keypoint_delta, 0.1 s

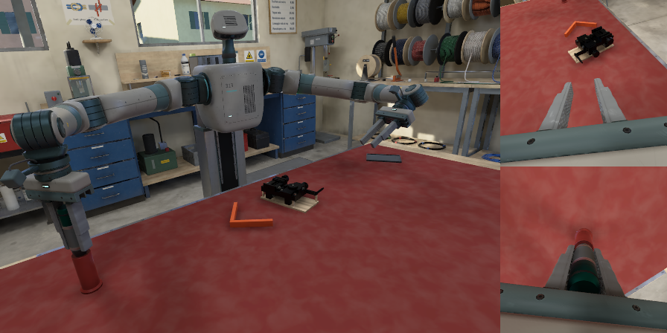R -411 357 543, 0 100 1, -96 0 27, 34. L 416 312 1019, -76 55 -34, -41 0 91, 40. Base. Camera 481, -2 35 94, 100 7 0

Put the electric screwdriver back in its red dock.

R500502500527501490473501505 L500500499 B500500500
